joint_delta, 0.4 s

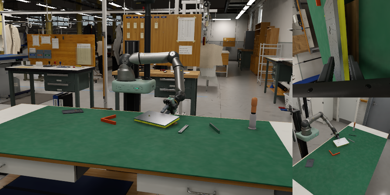R joints -98 81 -42 93 -33 39 47, 426 387 44, 82 -40 -42, -38 19 -91, 29. Torso joints 575. Base. Camera 2292 728 532, -95 -24 -20, -24 97 1

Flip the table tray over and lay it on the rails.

R500509503494502501504499
